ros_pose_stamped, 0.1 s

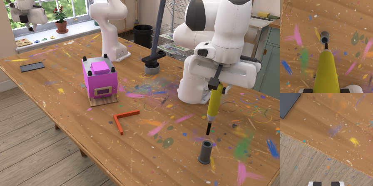R 573 -361 328, 0 1 -100, -50 87 1, 12. L 393 666 330, -1 -1 -100, 31 -95 1, 33. Camera 1031 974 735, -58 -61 -54, -73 69 0
right_pose: {position: {x: 0.5734, y: -0.3611, z: 0.3280}, orientation: {x: -0.258, y: 0.966, z: 0.003, w: 0.002}}
right_gripper: {position: 0.0116}
left_pose: {position: {x: 0.3935, y: 0.6657, z: 0.3304}, orientation: {x: 0.988, y: 0.155, z: -0.004, w: 0.006}}
left_gripper: {position: 0.0335}

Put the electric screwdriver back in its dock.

right_pose: {position: {x: 0.5735, y: -0.3609, z: 0.3282}, orientation: {x: -0.258, y: 0.966, z: 0.004, w: 0.002}}
left_pose: {position: {x: 0.3927, y: 0.6714, z: 0.3142}, orientation: {x: 0.988, y: 0.157, z: -0.005, w: 0.001}}
left_gripper: {position: 0.0000}
